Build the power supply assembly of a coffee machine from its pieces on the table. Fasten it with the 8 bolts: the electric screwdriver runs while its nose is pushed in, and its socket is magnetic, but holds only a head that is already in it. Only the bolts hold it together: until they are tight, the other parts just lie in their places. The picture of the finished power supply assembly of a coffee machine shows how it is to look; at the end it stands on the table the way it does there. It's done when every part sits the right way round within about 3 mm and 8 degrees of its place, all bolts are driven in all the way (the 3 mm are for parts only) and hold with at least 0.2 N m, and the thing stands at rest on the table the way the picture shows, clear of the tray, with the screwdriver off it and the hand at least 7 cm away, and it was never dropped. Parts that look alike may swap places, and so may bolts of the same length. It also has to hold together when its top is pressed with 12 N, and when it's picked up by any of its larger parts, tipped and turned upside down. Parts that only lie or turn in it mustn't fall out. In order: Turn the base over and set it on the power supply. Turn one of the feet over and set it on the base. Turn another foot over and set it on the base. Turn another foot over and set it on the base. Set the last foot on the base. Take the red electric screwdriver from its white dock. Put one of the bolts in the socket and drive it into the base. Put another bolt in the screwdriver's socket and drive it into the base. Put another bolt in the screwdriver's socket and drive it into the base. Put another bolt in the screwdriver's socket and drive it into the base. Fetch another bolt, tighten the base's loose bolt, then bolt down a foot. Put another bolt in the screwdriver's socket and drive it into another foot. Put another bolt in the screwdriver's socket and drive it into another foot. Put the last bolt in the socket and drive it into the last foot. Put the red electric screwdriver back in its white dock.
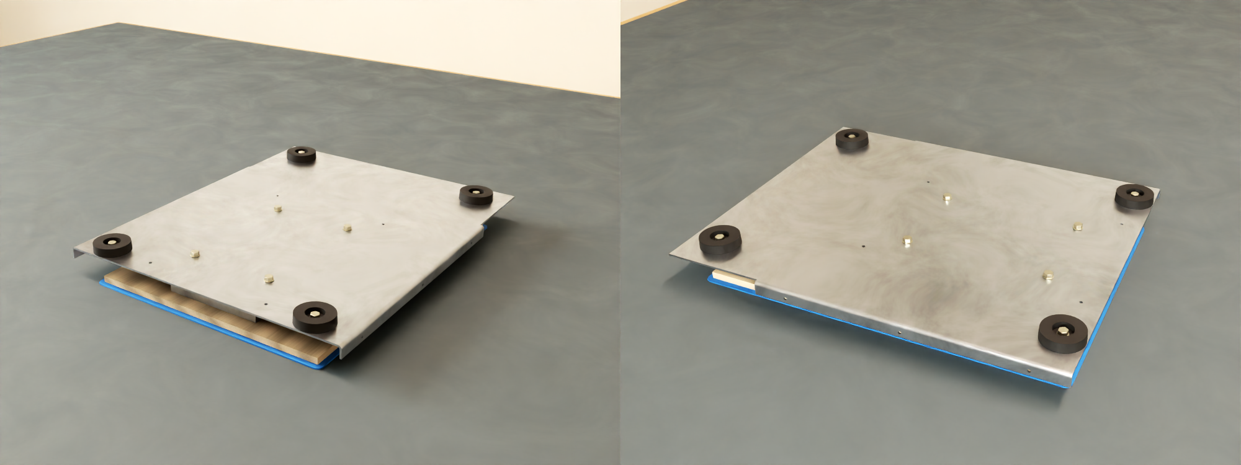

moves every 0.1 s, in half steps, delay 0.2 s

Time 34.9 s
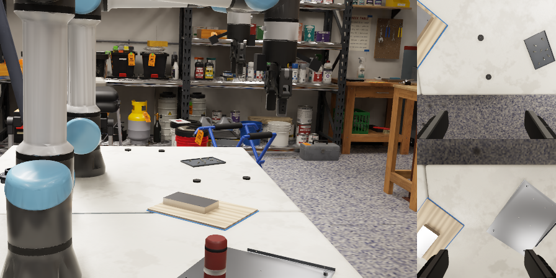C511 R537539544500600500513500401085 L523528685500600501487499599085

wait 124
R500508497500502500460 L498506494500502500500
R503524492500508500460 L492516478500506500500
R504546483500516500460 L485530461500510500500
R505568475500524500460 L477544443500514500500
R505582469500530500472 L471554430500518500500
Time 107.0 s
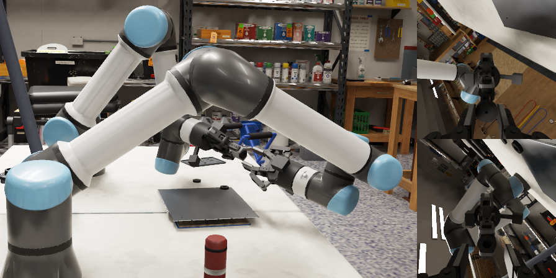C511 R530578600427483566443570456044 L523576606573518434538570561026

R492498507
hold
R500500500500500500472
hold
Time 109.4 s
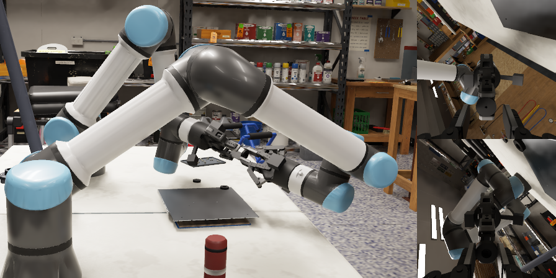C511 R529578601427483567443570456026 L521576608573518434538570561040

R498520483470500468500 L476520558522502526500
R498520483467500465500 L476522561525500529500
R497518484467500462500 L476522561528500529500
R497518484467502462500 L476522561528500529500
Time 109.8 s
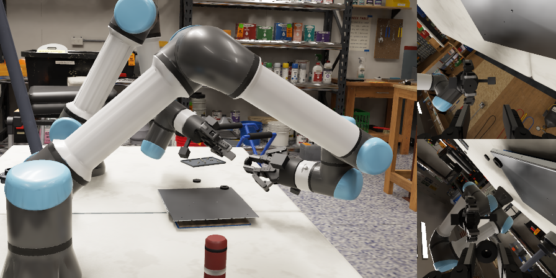C511 R530582596426506567456570445026 L515579620569537437528566570040

R497518484467502462500 L474522562528500529500
R496518483467500462500 L476524561527498532500
R496520483466500463500 L476524561527498532500
R496520483466502463500 L476522561529500531500
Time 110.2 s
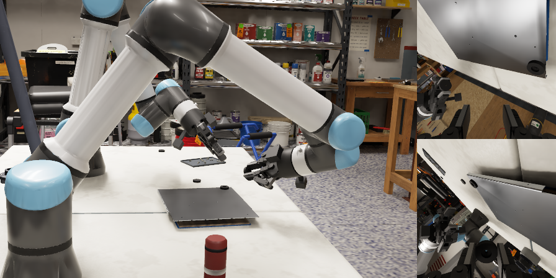C511 R530586593432540562473565429026 L510584633558561446516556581040

R496520483469500464500 L476522561528500529500
R496520483469500464500 L474520562529498531500
R497520481467500465500 L475520563529498531500
R497518481466500463500 L477520562529500531500
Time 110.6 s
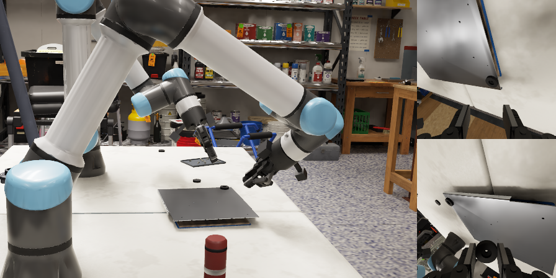C511 R529591589446568549488552415026 L505590646543581459506542590040

R497518481467500462500 L477520562528500529500
R497520481469500464500 L477520562529500528500
R497520481467498465500 L477522562529498531500
R497518481467498465500 L478522561528498529500
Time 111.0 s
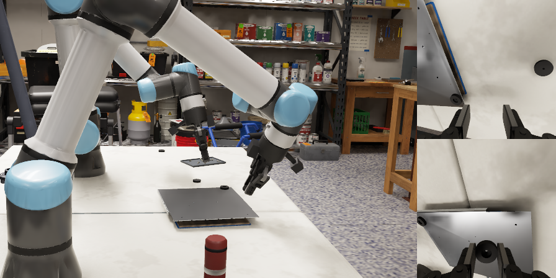C511 R529595585467589531499532405026 L499594660525594476499525597040

R497516481468500466500 L480524557525500526500
R496518483471500469500 L482530550522500523500
R497524487476498476500 L489540533516500515500
R498528491486498483500 L495550515509500508500
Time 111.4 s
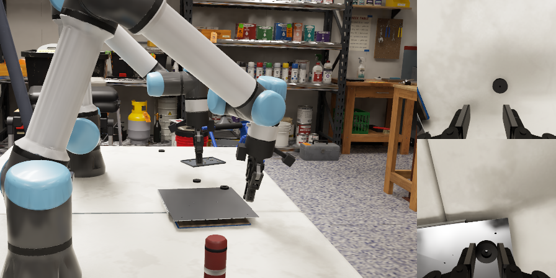C511 R528599581490599510504510401026 L494599672505600494496506600040

R497534497492500491500 L501550504
R497532500 L503540500
R499520498 L502522499
L500508500
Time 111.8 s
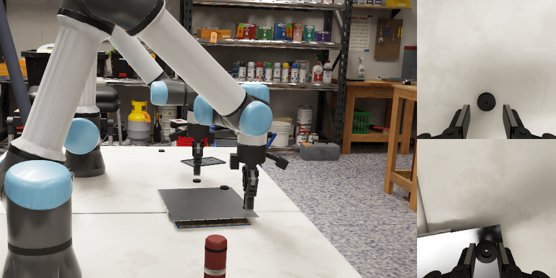C511 R528605579500600500505500400026 L493609676500600499496501600040

hold
L500500500
hold
hold
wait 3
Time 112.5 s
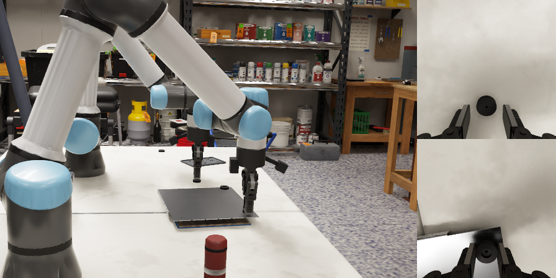C511 R528606579501600500505500400026 L493611676500600500496500600040

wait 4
R500502500 L500504500
R500506500 L502508499
R500508500 L502512499
R501506502 L502514499
R501504502 L500512500
L500508500
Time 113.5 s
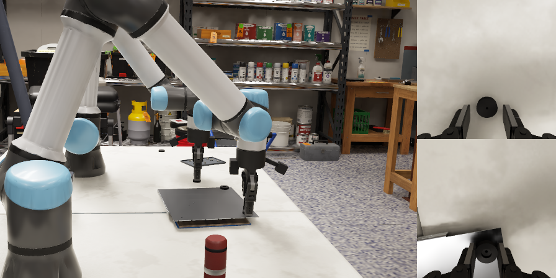C511 R528607579501600500505500400026 L493612675500600500496500600040

R500502500
hold
R500500500500500500515 L500500500500500500476
R500500500500500500512
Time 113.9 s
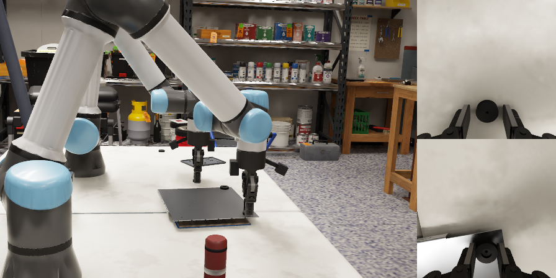C511 R528608579501600500505500400026 L493614675500600500496500600040

hold
hold
hold
hold
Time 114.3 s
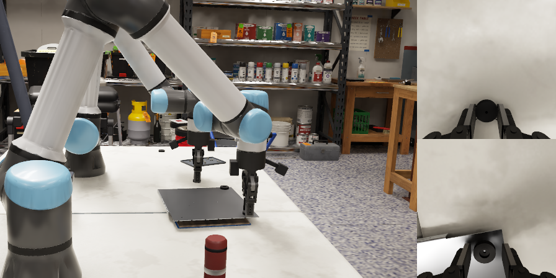C511 R528608579501600500505500400038 L493614675500600500496500600026

R499494498 L500490500
R499484498 L501472502
R500470500501500502506 L505448496497500497500
R501458502503500503500 L508428485493500492500
R502456506510500512500 L515432466488500486500
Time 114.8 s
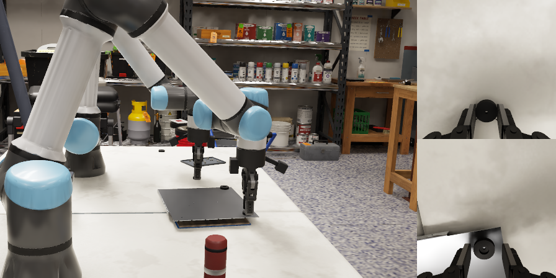C511 R528606579500600500505500400039 L494610675500600499496501600026

R503470510521500524500 L522454446480500480500
R506480513527500532500 L528472434475500474500
R506484516530500535500 L529478433472500471500
R506482516531500536500 L530478434471500469500
